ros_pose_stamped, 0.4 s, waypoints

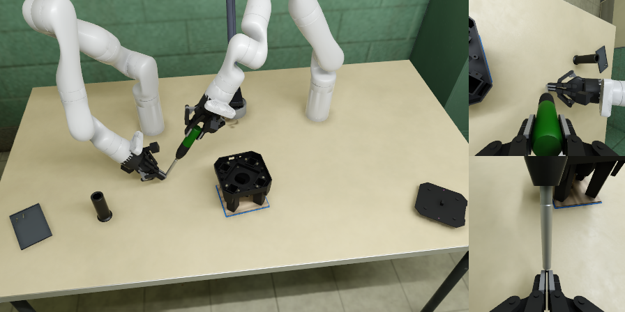R 359 -294 62, 0 62 -78, 100 0 0, 2. L 358 -161 244, 2 -51 -86, 0 -86 51, 31. Camera 1292 -143 1121, -68 7 -73, 12 99 -1
right_pose: {position: {x: 0.3588, y: -0.2941, z: 0.0615}, orientation: {x: -0.669, y: -0.666, z: -0.234, w: 0.232}}
right_gripper: {position: 0.0018}
left_pose: {position: {x: 0.3584, y: -0.1607, z: 0.2436}, orientation: {x: 0.964, y: 0.004, z: 0.009, w: 0.264}}
left_gripper: {position: 0.0306}

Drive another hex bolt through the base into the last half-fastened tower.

right_pose: {position: {x: 0.3586, y: -0.2931, z: 0.0668}, orientation: {x: -0.688, y: -0.684, z: -0.170, w: 0.172}}
right_gripper: {position: 0.0000}
left_pose: {position: {x: 0.3586, y: -0.1626, z: 0.2422}, orientation: {x: 0.964, y: -0.024, z: 0.017, w: 0.266}}
left_gripper: {position: 0.0209}
